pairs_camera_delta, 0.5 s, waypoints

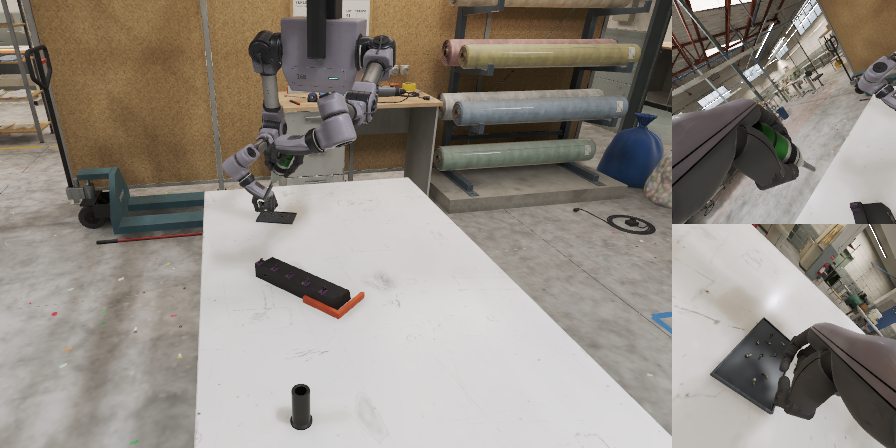R -278 -42 1847, 1 93 36, 100 3 -9, 0, tips 15 36 108, 22 57 109, 5 44 74, -11 40 66, -27 37 60. L -156 -153 1292, -42 72 55, 84 54 -6, 29, tips 14 -24 124, 22 -68 125, 5 -67 125, -12 -43 56, -28 -40 51. Base. Camera 831, 2 -89 -45

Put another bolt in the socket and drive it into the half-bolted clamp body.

R: position x=+3 y=+11 z=+20 rotation rx=+0.1 ry=+0.6 rz=+0.3 grip=+1 thumb thumb_x=+0 thumb_y=+1 thumb_z=+0 index index_x=+0 index_y=-1 index_z=+0 middle middle_x=+0 middle_y=+0 middle_z=+0 ring ring_x=+0 ring_y=+0 ring_z=+0 little little_x=+0 little_y=+0 little_z=+0 | L: position x=+0 y=-1 z=-1 rotation rx=-0.1 ry=-0.1 rz=-0.1 grip=-15 thumb thumb_x=+4 thumb_y=-32 thumb_z=-11 index index_x=+0 index_y=+14 index_z=-4 middle middle_x=-1 middle_y=+14 middle_z=-6 ring ring_x=+0 ring_y=+0 ring_z=+0 little little_x=+0 little_y=+0 little_z=+0 | base forward=+0 left=+0 turn_left=+0.0
